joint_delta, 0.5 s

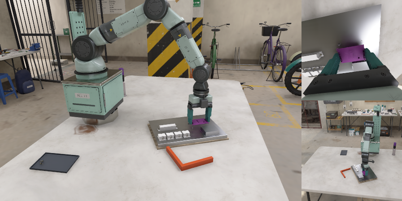R joints -5 59 -7 91 11 31 55, 530 -32 817, 0 -1 -100, 89 45 -1, 77. Camera 550 -932 1271, -25 89 -37, 97 26 -2

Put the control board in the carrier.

R497519505497507487505497
